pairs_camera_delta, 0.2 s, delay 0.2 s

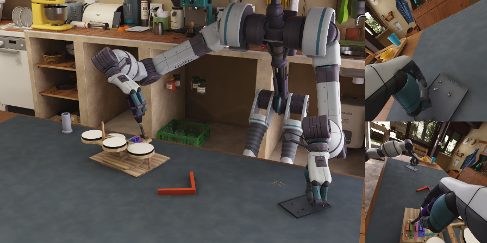R -183 -40 1727, 24 91 34, 55 16 -82, 24, tips 21 35 153, 33 78 154, 9 82 153. L 424 268 1393, -4 94 34, -4 -34 94, 0, tips 24 -45 133, 27 -72 135, 8 -54 93. Base. Camera 1547, 0 -93 -37

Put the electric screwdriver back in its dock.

R: position x=+1 y=+0 z=-1 rotation rx=+2.5 ry=+11.1 rz=+4.3 grip=-15 thumb thumb_x=+2 thumb_y=+25 thumb_z=-8 index index_x=-1 index_y=-9 index_z=-3 middle middle_x=+0 middle_y=-14 middle_z=-6 | L: position x=+0 y=+0 z=+0 thumb thumb_x=+0 thumb_y=+0 thumb_z=+0 index index_x=+0 index_y=+1 index_z=+0 middle middle_x=+0 middle_y=-1 middle_z=+0 | base forward=+0 left=+0 turn_left=+0.0
